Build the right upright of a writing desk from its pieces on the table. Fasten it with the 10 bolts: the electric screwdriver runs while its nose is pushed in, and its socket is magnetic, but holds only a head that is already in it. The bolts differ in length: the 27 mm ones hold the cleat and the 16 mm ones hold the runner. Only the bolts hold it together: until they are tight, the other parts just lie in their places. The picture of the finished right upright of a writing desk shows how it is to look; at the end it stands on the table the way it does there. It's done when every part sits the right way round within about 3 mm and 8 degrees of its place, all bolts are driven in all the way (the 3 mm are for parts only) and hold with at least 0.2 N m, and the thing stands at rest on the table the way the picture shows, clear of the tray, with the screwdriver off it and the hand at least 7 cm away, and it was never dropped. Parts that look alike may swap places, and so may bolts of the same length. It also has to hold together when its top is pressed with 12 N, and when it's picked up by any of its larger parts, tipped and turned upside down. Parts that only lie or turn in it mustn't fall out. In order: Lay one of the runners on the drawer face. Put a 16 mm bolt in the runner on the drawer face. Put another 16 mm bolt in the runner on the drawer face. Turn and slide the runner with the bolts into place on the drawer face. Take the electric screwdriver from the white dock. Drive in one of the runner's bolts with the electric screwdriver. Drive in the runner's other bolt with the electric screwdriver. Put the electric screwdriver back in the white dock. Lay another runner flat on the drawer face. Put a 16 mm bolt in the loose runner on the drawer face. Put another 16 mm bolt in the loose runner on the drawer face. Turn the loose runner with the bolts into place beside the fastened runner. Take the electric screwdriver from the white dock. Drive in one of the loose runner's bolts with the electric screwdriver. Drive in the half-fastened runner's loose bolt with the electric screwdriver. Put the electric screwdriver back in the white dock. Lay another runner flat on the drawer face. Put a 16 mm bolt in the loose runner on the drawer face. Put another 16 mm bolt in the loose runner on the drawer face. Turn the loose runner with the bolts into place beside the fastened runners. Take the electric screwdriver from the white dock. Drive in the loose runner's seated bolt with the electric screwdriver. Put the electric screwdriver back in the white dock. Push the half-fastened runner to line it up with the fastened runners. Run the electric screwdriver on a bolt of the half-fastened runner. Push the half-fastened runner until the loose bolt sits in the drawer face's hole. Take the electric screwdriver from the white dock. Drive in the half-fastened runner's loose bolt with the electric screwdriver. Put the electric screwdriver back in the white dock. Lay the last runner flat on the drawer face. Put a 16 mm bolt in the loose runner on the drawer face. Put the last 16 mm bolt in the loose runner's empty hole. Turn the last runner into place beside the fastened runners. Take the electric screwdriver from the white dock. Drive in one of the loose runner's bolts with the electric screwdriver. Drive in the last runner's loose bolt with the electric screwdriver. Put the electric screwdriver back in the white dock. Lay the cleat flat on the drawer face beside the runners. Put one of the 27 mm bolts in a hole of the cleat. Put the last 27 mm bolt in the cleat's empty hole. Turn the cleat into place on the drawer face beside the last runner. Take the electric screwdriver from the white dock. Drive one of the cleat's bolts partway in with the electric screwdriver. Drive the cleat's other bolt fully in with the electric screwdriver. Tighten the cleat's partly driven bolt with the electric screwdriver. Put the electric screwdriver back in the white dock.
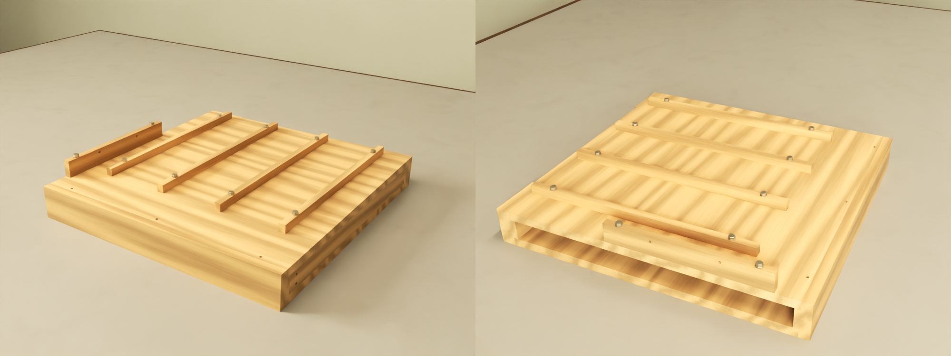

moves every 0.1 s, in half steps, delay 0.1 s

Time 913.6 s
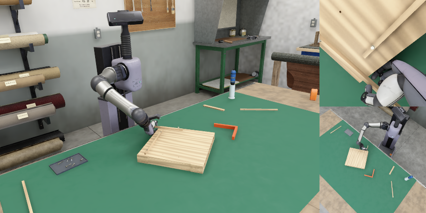C522 R491654564544523587490597480008t515525590i515555592m505536556r492535549e417591572

R498494506432480528500m500500504r500499504
R498494506428484527500t499499500m500500505r500499504e501446509
R501492504428488527500i499500500m500500504r500500504
R501492504427492526500m500500503
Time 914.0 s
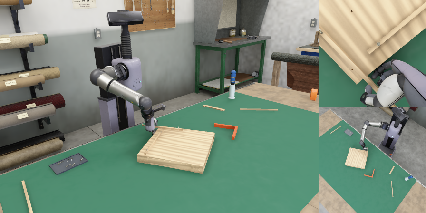C522 R490655565529558576479581445009t515524590i515556592m505536560r492534553e417582573

R502490505427494526500e529438515
R502488505425498526500r500500501
R502482505425498526500
R509476503427500525500e570436530
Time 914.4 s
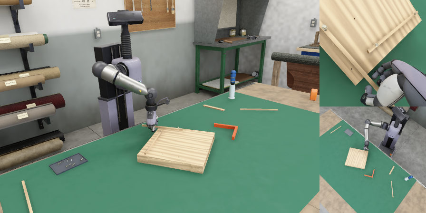C522 R490655564516587547472550418009t514524590i514556592m505536562r492534555e421573575

R524462498432500524500
R541450492437500520500
R551446489450500516500
R550452491464500510500
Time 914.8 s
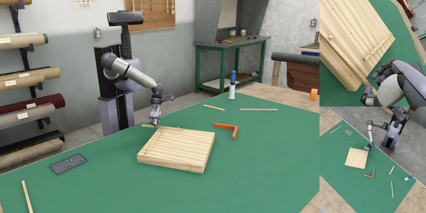C522 R493650562504599513468514406010t514524590i514556592m505536562r492534556e433563580

R536468494478500507500
hold
R508492501
hold
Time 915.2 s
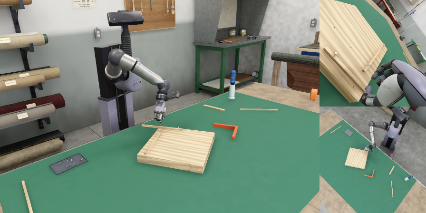C522 R499645560500600501467501405010t514524590i514556592m505536562r492534556e442559585

R501496503500500500500
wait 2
Rt500499501i500501502m500500501
Rt500494507i499508509m499501510
Rt500482514i501519514m499510528
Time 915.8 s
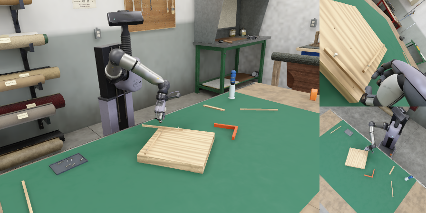C522 R499645561500600501467501405011t514523591i514557593m505536563r492534556e443559585

Rt500474513i502528510m499535540
Rt499474506i505523503m500547532
Rt498482499i504513499m501539515
Ri504506499m501525502
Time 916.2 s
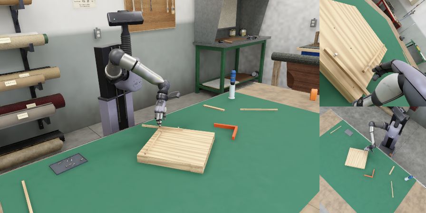C522 R499645561500600501467501405070t514496605i517586605m504572605r492534556e443559585

hold
Rt500498500
Rt500501501i500499501m500499500
R499502502492500497500t500515501i500491501m500490500
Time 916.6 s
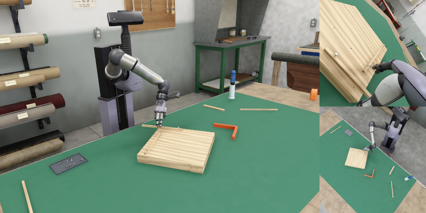C522 R499645561500600501467501405081t513489603i520590604m505589605r492534556e443559585

R497508501482500491500t500516501i500488501m500488500e504500499
R499510504480500491500t500511500i500487500m500488500
R499508504486500493500i500488500m500488500
Ri500488500m500488500
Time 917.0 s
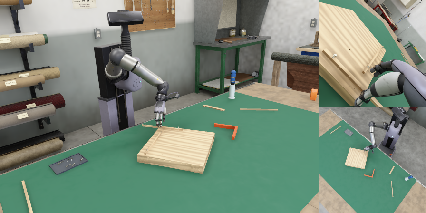C522 R499646560504600493467495406058t512505607i520576605m505576605r492534556e443559585

Rt500502498i500488500m500488500
Rt500509500i500488500m500488500
Rt500512500i500489500m500489500
Rt500512500i500495500m500495500
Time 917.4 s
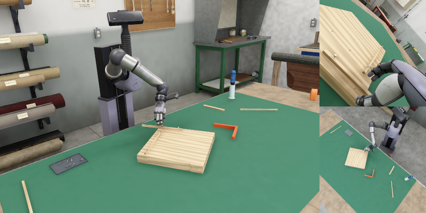C522 R499647560505599491467493406039t512509605i520561605m505561605r492534556e444559585

Rt500511500i500496500m500497500
Rt500501500m500498500
Rt501508498i499493499m500493498r500500498
Rt502518494i499489497m500490496
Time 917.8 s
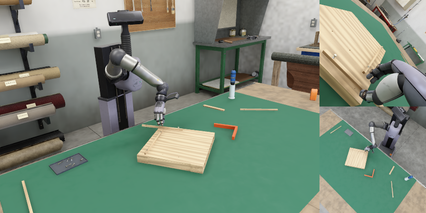C522 R499647560505599491467493406024t512519605i520555605m505556605r492534555e444559585

Rt502524492i499488496m500489495r500500497
Rt501516495i499494498m500494498
Rt499490504i501509502m500508503r500500502
Ri501510503
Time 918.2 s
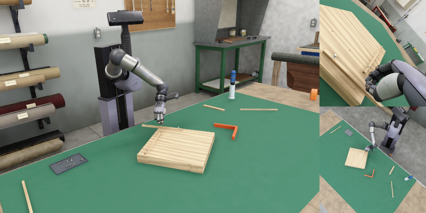C522 R499647560505599491467493406000t514538599i519546603m505545601r492534553e444559585

Rm500509503
hold
hold
hold
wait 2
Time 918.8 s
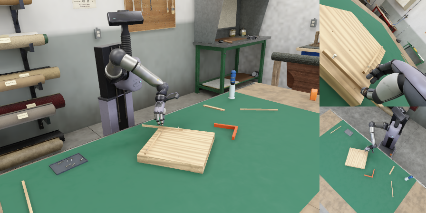C522 R499647560505599491467493406019t513524604i520555605m505555605r492534555e444559585

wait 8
R499502502498502499500
R500514500498508499500
R498526499498514499500
R498530499
R497526501
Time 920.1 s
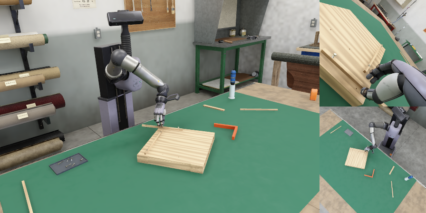C522 R498649560505599490463493407019t513524604i520555605m505555605r492534555e445560585

R499516502
hold
hold
R499500502
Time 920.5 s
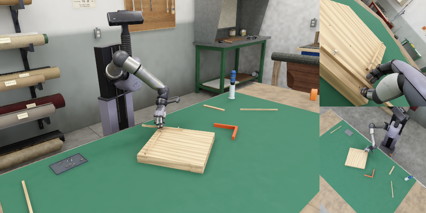C522 R498652560505599490461493408019t513524604i520555605m505555605r492534555e447561585

Rt500499500
hold
Rt499502500i500497500m500498500
Rt499504500i500495500m500495500
Ri500494500
Rt500504500i500494500m500495500
Rt500504500i500494500m500495500
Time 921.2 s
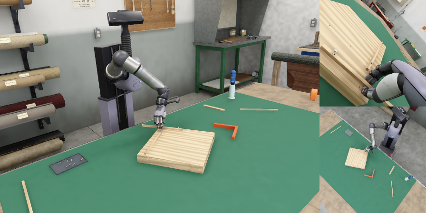C522 R498652560505599490461493408013t513526604i520551606m505552605r492534555e447561585

Rt500504500i500494500m500495500
Rt500504500i500494499m500495500
Rt500499500i500497499m500495500
Rt500504499i499497499m500499499r500500499
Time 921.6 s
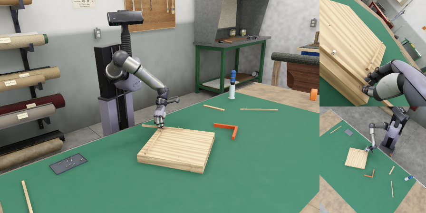C522 R498652560505599490461493408005t513528605i520545606m505547606r492534555e447561585

Rr500500498
hold
Rr500500498
Rr500500498
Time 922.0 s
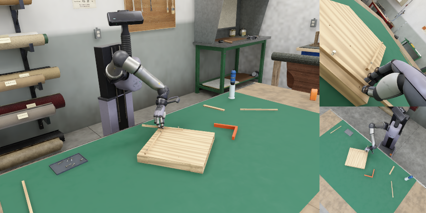C522 R498652560505599490461493408005t513528605i520545606m505547605r492534554e447561585

hold
hold
Ri500498499
hold
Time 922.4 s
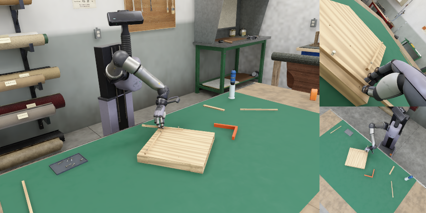C522 R498652560505599490461493408005t513528605i520545606m505547605r492534552e447561585

hold
hold
hold
hold
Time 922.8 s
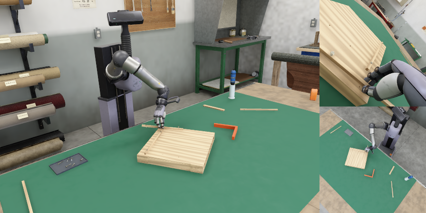C522 R498652560505599490461493408005t513528605i520545606m505547605r492534552e447561585

hold
hold
hold
hold
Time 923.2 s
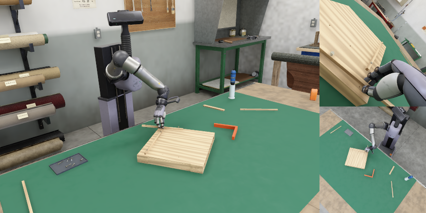C522 R498652560505599490461493408005t513528605i520545606m505547605r492534552e447561585

hold
hold
hold
hold
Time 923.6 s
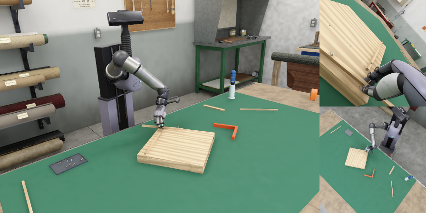C522 R498652560505599490461493408005t513528605i520545606m505547605r492534552e447561585

hold
Rt501504499
hold
hold
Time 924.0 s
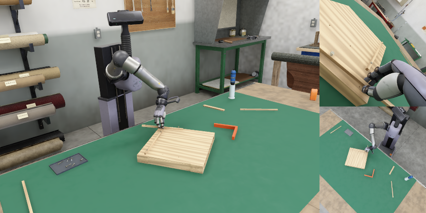C522 R498652560505599490461493408005t513528605i520545606m505547605r492534552e447561585

hold
hold
hold
hold
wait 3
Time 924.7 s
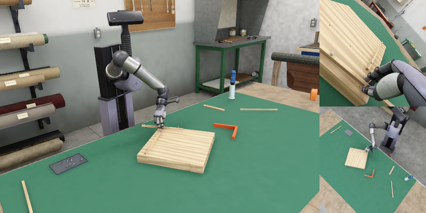C522 R498652560505599490461493408005t513529605i520545606m505547605r492534552e447561585

hold
hold
hold
hold
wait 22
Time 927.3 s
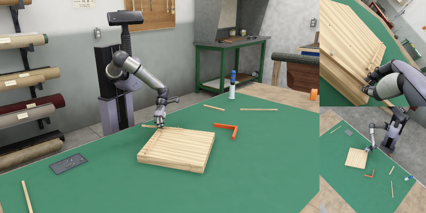C522 R498652560505599490461493408005t513529605i520545606m505547605r492534552e447561585

hold
hold
hold
hold
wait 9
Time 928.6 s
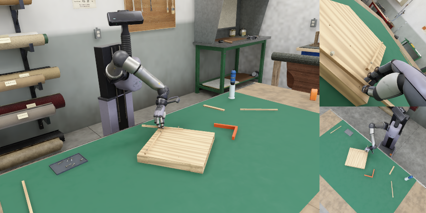C522 R498652560505599490461493408005t513529605i520545606m505547605r492534552e447561585

hold
hold
hold
hold
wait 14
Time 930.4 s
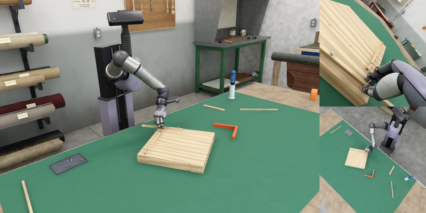C522 R498652560505599490461493408005t513529605i520545606m505547605r492534552e447561585

hold
hold
hold
hold
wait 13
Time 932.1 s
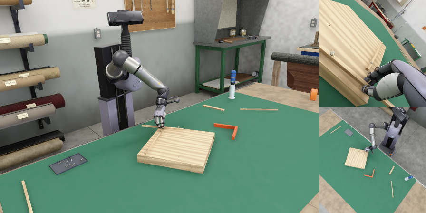C522 R498652560505599490461493408005t513529605i520545606m505547605r492534552e447561585

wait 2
Re499506496
R501500503e487524483
Re473544469
Re464560459
Re462568458
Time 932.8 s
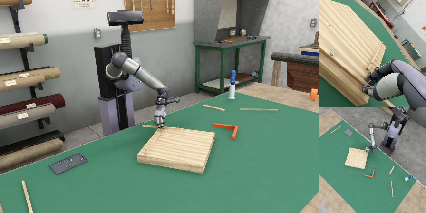C522 R498652560505599490461493408004t513529604i520545606m505547605r492534552e445564582

Re463572461
Re469564469
hold
hold
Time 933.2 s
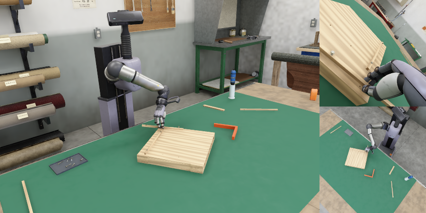C522 R498652560505599490461493408004t513529604i521545606m505547605r492534552e439574576

R500500500t500504499
hold
hold
hold
